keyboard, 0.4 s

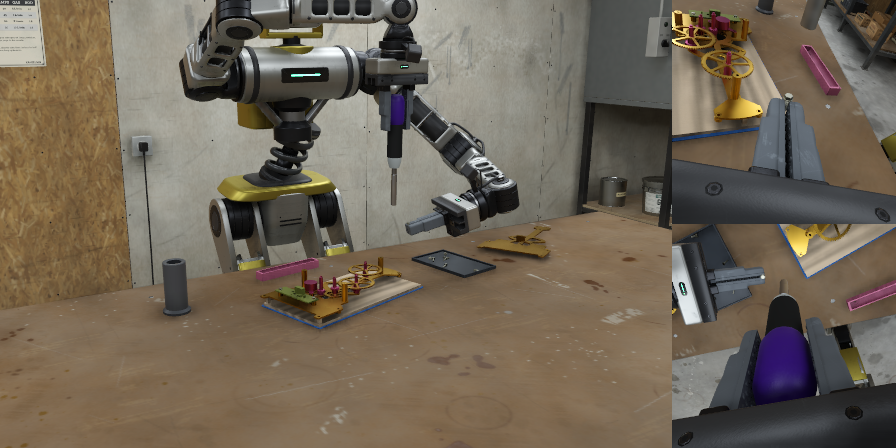R 112 152 1323, -1 100 2, -88 0 -47, 34. L 152 361 1339, -92 24 -32, -34 -4 94, 2. Base. Camera 450, 0 25 97, 100 1 0

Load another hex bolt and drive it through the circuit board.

R> d9 f19 w2 x34 L> a16 r4 s5 k2 e1 j1
